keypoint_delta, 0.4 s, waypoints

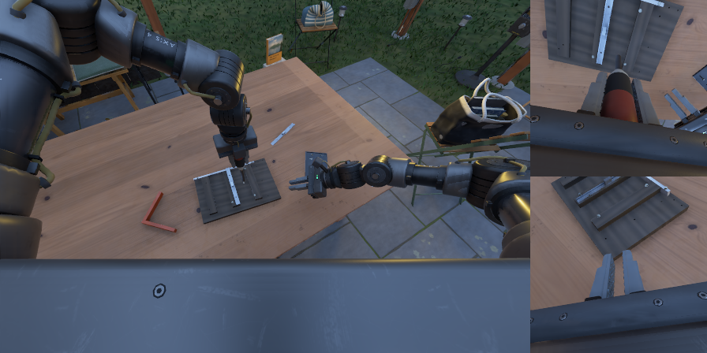R 102 669 348, -80 59 13, 13 -4 99, 13. L -80 531 361, 0 100 0, 94 0 34, 32. Base. Head 0 60. Camera 750, 0 87 50, 100 0 0

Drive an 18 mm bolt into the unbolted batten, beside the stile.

R527471553607582482602582482 L430515551481501492520501507 B500500500 E501500
